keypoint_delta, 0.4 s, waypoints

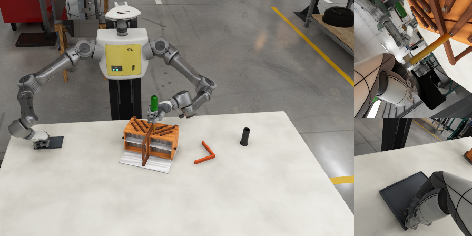R -701 1327 1447, -18 98 12, 82 8 57, 0, tips 19 44 122, 20 57 123, 7 47 75, -11 44 67. L -80 1056 1346, -30 10 -95, 94 -10 -31, 0, tips 23 -65 115, 22 -42 71, 6 -40 72, -11 -39 64. Base. Camera 1333, 3 60 80, 100 -5 0

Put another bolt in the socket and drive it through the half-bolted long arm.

R499501500497500498505501503t499502499i500499500m500500500r500500500 L501500496501501501501501501t502494495i501493490m500490491r499492494 B500500500
